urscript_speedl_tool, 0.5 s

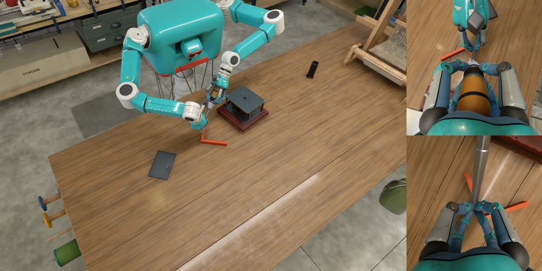R -5 1008 844, 20 91 37, 33 30 -90, 7, tips 0 -10 123, 9 0 122, 0 10 124, -10 0 123. L 50 913 929, -38 75 -54, -88 -47 -3, 28, tips 0 20 122, 21 0 122, 0 -21 122, -20 0 122. Base. Camera 1845, 0 79 62, 100 0 0

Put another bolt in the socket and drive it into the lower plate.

speedl(in_tool([0.001, 0.001, 0.001, 0.00, 0.00, 0.00]), a=5) # right
rq_move(200) # right
set_thumb([0.000, -0.023, 0.000]) # right
set_index([0.023, 0.000, 0.002]) # right
set_middle([0.000, 0.012, -0.001]) # right
set_ring([-0.014, 0.000, 0.000]) # right
speedl(in_tool([0.000, -0.001, 0.000, 0.00, 0.00, 0.00]), a=5) # left
rq_move(228) # left
set_thumb([0.000, 0.000, 0.000]) # left
set_index([0.000, 0.000, 0.000]) # left
set_middle([0.000, 0.000, 0.000]) # left
set_ring([0.000, 0.000, 0.000]) # left
set_base([0.000, 0.000, 0.000])
